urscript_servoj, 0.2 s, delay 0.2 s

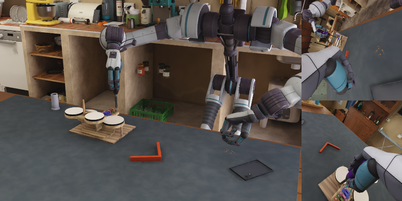R joints 54 70 -15 120 71 -73 15, 642 -384 992, -1 1 -100, 94 34 0, 25, tips 22 36 153, 33 80 154, 9 82 154. L joints 102 60 -88 100 119 -43 -99, 733 201 855, 47 -21 -86, 32 94 -5, 0, tips 24 -50 133, 28 -66 135, 9 -54 84. Torso joints 417. Base. Camera 2017 472 1547, -84 -41 -37, -44 90 0
servoj([0.9398, 1.2274, -0.2557, 2.0993, 1.2371, -1.2754, 0.2701]) # right
rq_move(202) # right
set_thumb([0.022, 0.036, 0.153]) # right
set_index([0.033, 0.080, 0.154]) # right
set_middle([0.009, 0.082, 0.154]) # right
servoj([1.7771, 1.0465, -1.5329, 1.7452, 2.0831, -0.7542, -1.7256]) # left
rq_move(255) # left
set_thumb([0.024, -0.050, 0.133]) # left
set_index([0.028, -0.066, 0.135]) # left
set_middle([0.009, -0.054, 0.084]) # left
set_torso([0.417])
set_base([0.000, 0.000, 0.0000])

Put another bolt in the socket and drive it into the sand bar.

servoj([1.2142, 1.0048, -0.4231, 2.1017, 1.1094, -1.4935, 0.3856]) # right
rq_move(233) # right
set_thumb([0.023, 0.063, 0.144]) # right
set_index([0.032, 0.071, 0.151]) # right
set_middle([0.009, 0.066, 0.147]) # right
servoj([1.7749, 1.0394, -1.6078, 1.9060, 1.7916, -0.3252, -1.4932]) # left
set_thumb([0.023, -0.052, 0.132]) # left
set_index([0.027, -0.065, 0.135]) # left
set_middle([0.009, -0.054, 0.085]) # left
set_torso([0.419])
set_base([0.000, 0.000, 0.0001])
